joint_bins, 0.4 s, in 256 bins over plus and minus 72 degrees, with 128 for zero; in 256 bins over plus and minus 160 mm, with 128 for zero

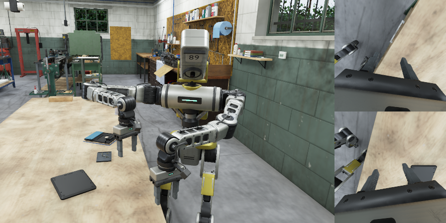R joints 102 58 -98 119 97 -89 -2, 383 -225 931, 0 0 -100, 89 -46 0, 66. L joints 81 -6 -79 38 75 -91 86, 562 -16 857, 0 0 -100, 67 -74 0, 60. Torso joints 354. Base. Camera 1321 134 1395, -94 -19 -28, -20 98 2

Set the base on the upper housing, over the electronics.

128 128 128 128 128 128 128 153 128 129 128 129 128 128 128 139 128 118 129 105
